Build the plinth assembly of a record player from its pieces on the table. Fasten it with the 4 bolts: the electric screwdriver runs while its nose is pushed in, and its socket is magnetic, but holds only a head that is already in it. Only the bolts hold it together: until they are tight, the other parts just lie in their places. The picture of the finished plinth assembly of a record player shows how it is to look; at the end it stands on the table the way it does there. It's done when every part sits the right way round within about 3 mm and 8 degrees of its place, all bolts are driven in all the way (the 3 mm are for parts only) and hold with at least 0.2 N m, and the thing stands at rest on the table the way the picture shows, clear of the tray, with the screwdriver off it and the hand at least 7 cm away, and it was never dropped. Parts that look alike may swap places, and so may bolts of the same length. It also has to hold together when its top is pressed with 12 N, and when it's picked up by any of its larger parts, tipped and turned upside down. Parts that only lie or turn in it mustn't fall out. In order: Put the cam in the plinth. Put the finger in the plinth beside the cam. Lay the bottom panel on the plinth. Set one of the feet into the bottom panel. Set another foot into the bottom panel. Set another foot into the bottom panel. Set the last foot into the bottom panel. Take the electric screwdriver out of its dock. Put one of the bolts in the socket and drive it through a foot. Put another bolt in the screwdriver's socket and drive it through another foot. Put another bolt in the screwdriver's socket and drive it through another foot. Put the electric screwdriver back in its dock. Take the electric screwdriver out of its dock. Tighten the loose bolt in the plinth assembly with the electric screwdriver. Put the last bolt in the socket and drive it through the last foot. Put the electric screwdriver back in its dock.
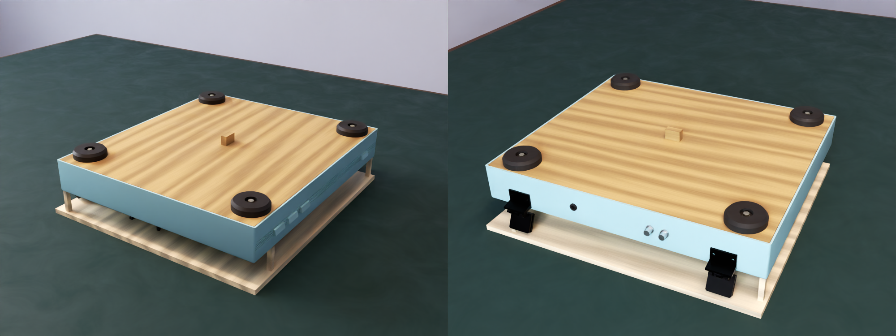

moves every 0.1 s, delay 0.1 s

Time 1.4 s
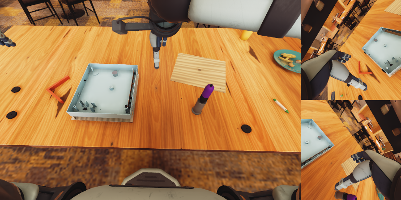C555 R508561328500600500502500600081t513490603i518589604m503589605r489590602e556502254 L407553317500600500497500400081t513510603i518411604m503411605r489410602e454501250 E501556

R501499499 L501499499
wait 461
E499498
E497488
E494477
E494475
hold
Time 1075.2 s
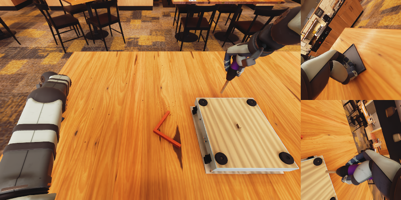C550 R574573342519598504465503594024t506510604i517547606m504547606r489540602e602522255 L386639330495600493512507599000t515467590i516456592m505464558r492465551e433572303 E500550

hold
hold
hold
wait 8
Li501504498
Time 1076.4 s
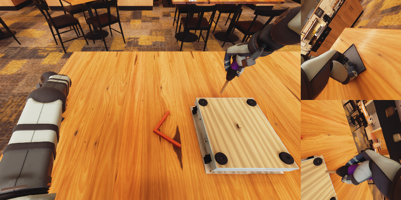C550 R574573342519598504465503594024t506511604i517548606m504547606r489540602e602522255 L386639330495600493512507599000t514467590i516456592m505464558r492465551e433572303 E500550

hold
hold
hold
hold
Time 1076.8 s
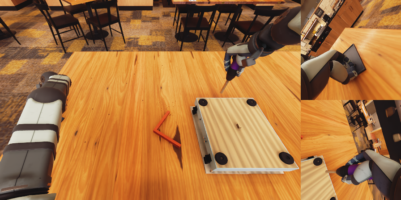C550 R574573342519598504465503594024t506511604i517548606m504547606r489540602e602522255 L386639330495600493512507599000t514467590i516456592m505464558r492465551e433572303 E500550

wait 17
Rt504525496
hold
hold
hold
hold
hold
Lt501498500
hold
hold
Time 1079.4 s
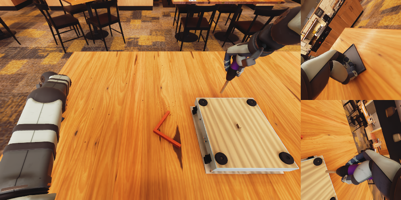C550 R574573342519598504465503594024t506511604i517548606m504547606r489540602e602522255 L386639330495600493512507599000t514467590i516456592m505464558r492465551e433572303 E500550

hold
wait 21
L500499498
R499498499 L500491498
R499498499500500501500 L500482498500502501500
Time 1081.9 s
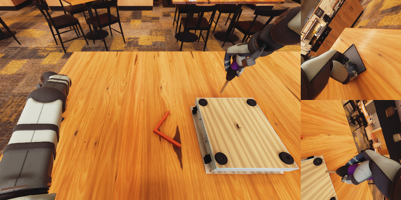C550 R574573342519598504465503594024t506511604i517548606m504547606r489540602e602522255 L386639330495600493512508599000t515467591i516456592m505464558r492465551e433572303 E500550

R499497500500501501500 L501473498501507503500
R499497500500501501500 L502472497502512506500
R498497500500501502500 L503478498503515508500
R497497501500501502500 L503485498503516508500
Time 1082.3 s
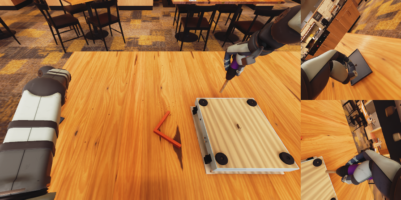C550 R574573342518598503466503594024t506511604i517548606m504547606r489540602e602522255 L386630330490599495521507598000t515467591i516457592m505464558r492465551e438562303 E500550

R497496502500501502500 L503487499503517508500
R496496502500501502500 L504488499503517509500e516469491
R496496502500501503500 L505488498504517509500i500502498
R496495502499502503500 L506488498505517508500
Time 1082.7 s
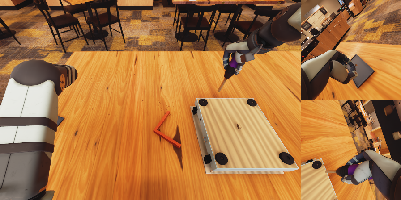C550 R573572343515599503468502595024t506511604i517548606m504547606r489540602e602522256 L387625330478598503543507590000t515468591i516457592m505464558r492465551e444548299 E500550

R496495502499502503500 L506488498506517507500
R495495503500502503500 L507488499506516507500t500497498
R496495503500502504500 L508488499506516506500i500502500
R495495504499502504500 L509488499507517506500
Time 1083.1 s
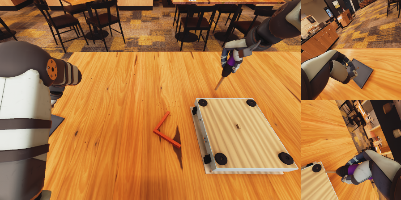C550 R571571345510599502470502595024t506511604i517548606m504547606r489540602e601522258 L390620330470594518563506577000t515467591i516458591m505464557r492465551e448536294 E500550

R495495504499502504500 L510487499507517506500
R494494503500502504500 L510488499507517506500t500498499
R494494503500502504500 L510488500508517505500
R494494503500502504500 L511488500508517504500
